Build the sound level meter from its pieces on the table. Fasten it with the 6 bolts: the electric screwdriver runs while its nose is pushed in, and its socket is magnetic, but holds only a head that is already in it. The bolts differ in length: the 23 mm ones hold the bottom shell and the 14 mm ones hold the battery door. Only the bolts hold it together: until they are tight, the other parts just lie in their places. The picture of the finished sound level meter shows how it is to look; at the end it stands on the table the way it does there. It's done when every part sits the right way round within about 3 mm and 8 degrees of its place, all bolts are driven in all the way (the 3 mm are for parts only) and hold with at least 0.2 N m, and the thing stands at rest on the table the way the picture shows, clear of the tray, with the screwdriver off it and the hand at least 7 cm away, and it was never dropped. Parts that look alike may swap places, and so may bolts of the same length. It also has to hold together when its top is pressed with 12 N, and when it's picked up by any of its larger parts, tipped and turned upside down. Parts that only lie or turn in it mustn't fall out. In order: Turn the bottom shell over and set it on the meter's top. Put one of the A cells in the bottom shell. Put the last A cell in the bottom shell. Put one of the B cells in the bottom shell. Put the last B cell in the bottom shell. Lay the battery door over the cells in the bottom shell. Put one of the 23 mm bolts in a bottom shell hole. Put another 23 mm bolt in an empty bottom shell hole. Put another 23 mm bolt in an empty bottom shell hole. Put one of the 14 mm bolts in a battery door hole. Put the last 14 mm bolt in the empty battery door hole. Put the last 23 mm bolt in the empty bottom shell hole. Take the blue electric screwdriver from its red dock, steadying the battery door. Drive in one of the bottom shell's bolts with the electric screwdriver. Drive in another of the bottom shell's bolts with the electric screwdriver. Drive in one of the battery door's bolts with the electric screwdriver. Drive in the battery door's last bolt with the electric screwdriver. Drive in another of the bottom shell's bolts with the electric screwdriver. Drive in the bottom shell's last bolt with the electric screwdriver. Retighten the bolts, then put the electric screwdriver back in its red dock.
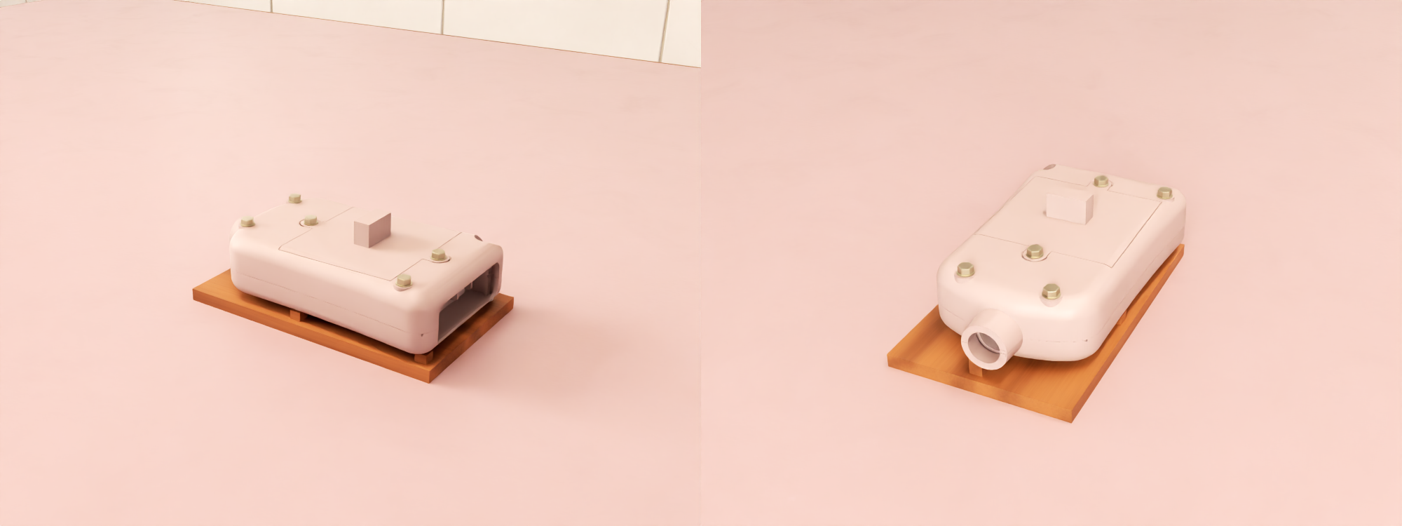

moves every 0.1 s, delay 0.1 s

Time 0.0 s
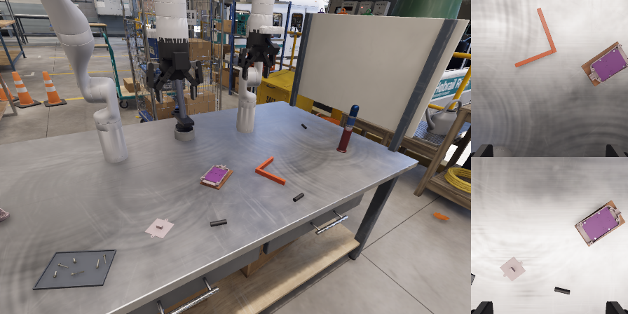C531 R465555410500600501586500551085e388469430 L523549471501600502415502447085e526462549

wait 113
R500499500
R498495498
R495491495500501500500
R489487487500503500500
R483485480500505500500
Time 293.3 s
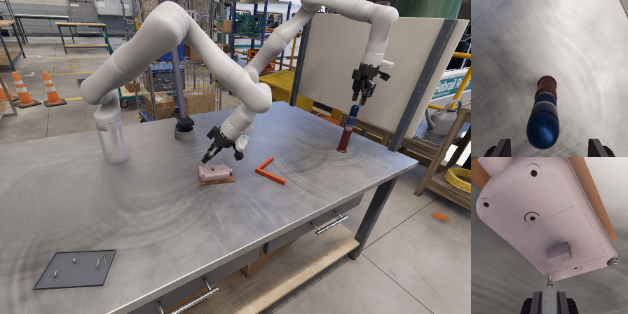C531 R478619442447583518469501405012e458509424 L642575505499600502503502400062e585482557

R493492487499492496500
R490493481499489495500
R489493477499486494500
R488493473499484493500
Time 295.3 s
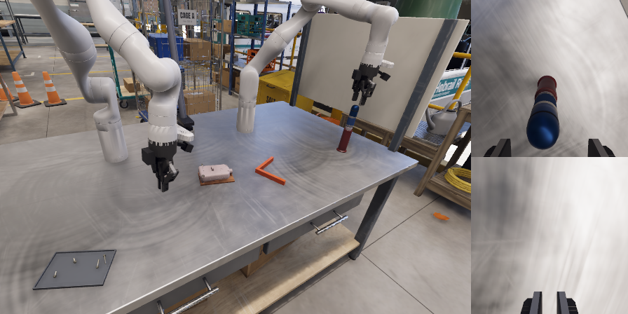C531 R451614388495600496573501431012e395485405 L642575505499600502503502400062e585482557

R487501476506485496500
R489502477506486496500e470518476
R488504478506486497500
R488503476506486497500
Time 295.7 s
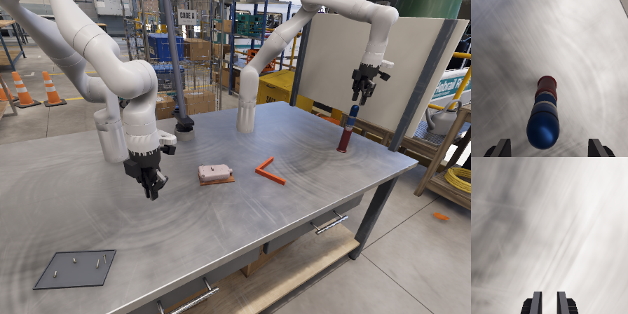C531 R446614378502600504586500449012e381492395 L642575505499600502503502400062e585482557

R488503476507485497500
R487502475507485497500
R488502475507485498500
R488503474507485499500
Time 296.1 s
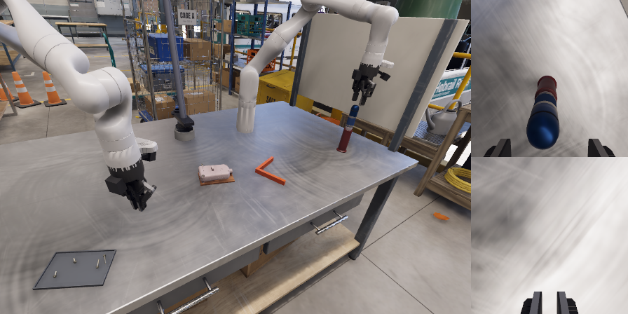C531 R441615367505599514595500470012e372502387 L642575505499600502503502400062e585482557

R487506474508484499500
R486506474508484499500
R486506474508484500500
R487506473507484501500
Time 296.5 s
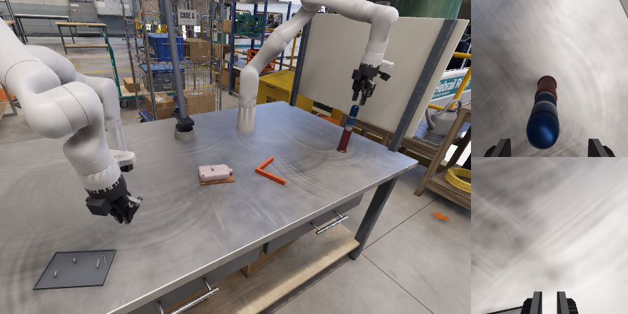C531 R435617356502597526600499493012e371516378 L642575505499600502503502400062e584482557

R487507473507484502500
R487509474507484502500
R486511476508484502500
R488513478507486503500
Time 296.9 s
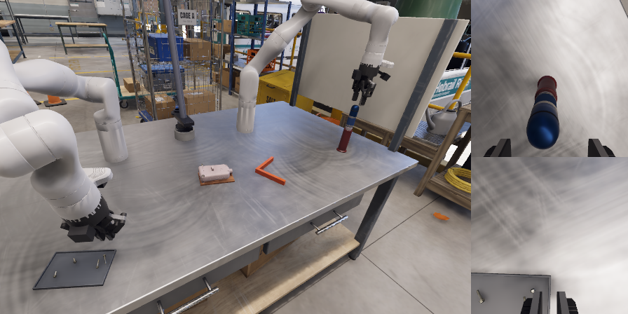C531 R430619346496594535599499514012e376526372 L642575505499600502503502400062e584482557

R491513482505489503500
R495513488503492502500
R498512493
R500508496500498501500
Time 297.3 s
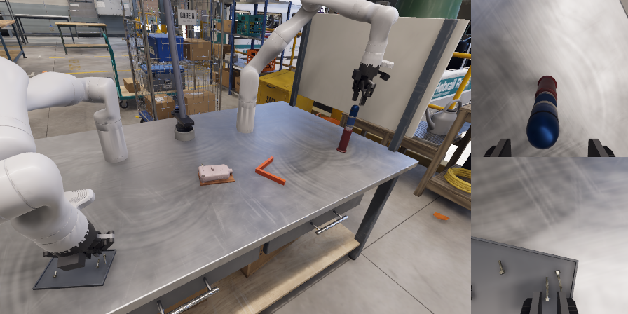C531 R425625338488590542595499531012e386539367 L642575505499600502503502400062e584482557

R500504498
hold
hold
hold
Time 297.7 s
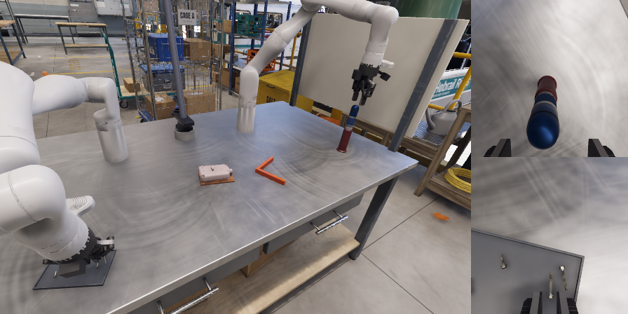C531 R425627338486590542595500532012e387540367 L642575505499600502503502400062e584482557

hold
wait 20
R500500501
R499504503
R498509506500501500500
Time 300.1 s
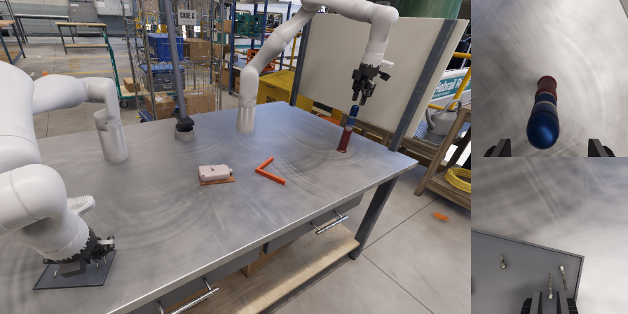C531 R425627338486590541595500532012e386540367 L642575505499600502503502400062e585482557

R497513506
R498514505
R498512503
R499509502e495506498
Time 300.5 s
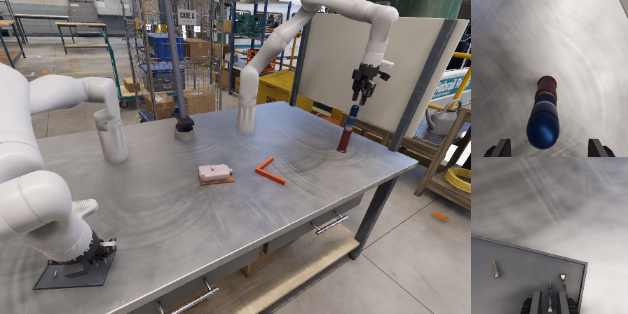C531 R424632340486590541595500531012e384541367 L642575505499600502503502400062e585482557

R499506502
R500505502
hold
hold
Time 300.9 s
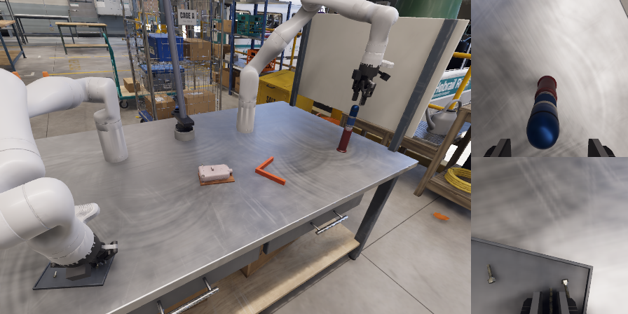C531 R424635341487590541595500531012e383542366 L642575505499600502503502400062e585482557

R500501500500500500488
hold
hold
hold
hold
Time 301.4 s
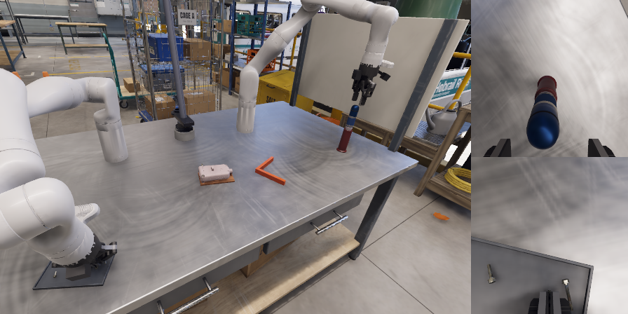C531 R424635341487590541595500531001e383542367 L642575505499600502503502400062e585482557

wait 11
R500501501500500500514
R500501501500500500506
hold
R500501500
